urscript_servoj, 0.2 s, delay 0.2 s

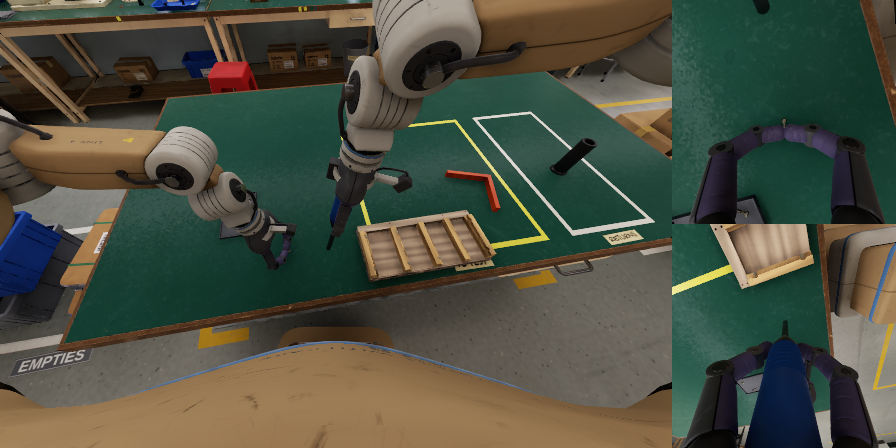R joints 116 2 -100 99 -65 21 21, 342 -4 165, -2 19 -98, -98 17 5, 24, tips 0 -20 146, 0 21 147. L joints 88 30 -102 114 -61 -10 162, 342 122 18, 4 -29 -96, -99 14 -8, 0, tips 0 8 129, 0 -6 130. Torso joints 430. Base. Head 0 57. Camera 99 1 525, 54 0 -84, 0 -100 0
servoj([2.0163, 0.0389, -1.7510, 1.7225, -1.1410, 0.3586, 0.3672]) # right
rq_move(206) # right
set_thumb([0.000, -0.020, 0.146]) # right
set_index([0.000, 0.021, 0.147]) # right
servoj([1.5299, 0.5204, -1.7791, 1.9872, -1.0715, -0.1725, 2.8254]) # left
rq_move(255) # left
set_thumb([0.000, 0.008, 0.129]) # left
set_index([0.000, -0.006, 0.130]) # left
set_torso([0.430])
set_base([0.000, 0.000, 0.0000])
set_head([0.0007, 0.9957])

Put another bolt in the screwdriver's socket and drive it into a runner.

servoj([2.0182, 0.0384, -1.7503, 1.7212, -1.1424, 0.3613, 0.3668]) # right
rq_move(236) # right
set_thumb([0.000, 0.007, 0.133]) # right
set_index([0.000, -0.018, 0.124]) # right
servoj([1.3711, 0.6930, -1.7236, 2.0313, -0.8112, -0.2132, 2.6648]) # left
set_thumb([0.000, 0.005, 0.128]) # left
set_index([0.000, -0.002, 0.127]) # left
set_base([0.000, 0.000, 0.0001])
